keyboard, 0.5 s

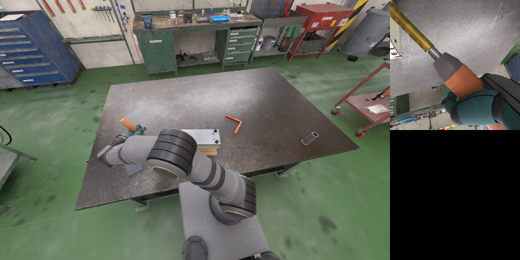R -243 488 398, 58 -8 81, -59 64 49, 0, tips 30 55 85, 17 30 60, 5 29 59. Base. Camera 1548, 0 80 59, 100 0 0

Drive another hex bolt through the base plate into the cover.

> d39 r9 s22 i3 e8 j17 middle -1 0 0
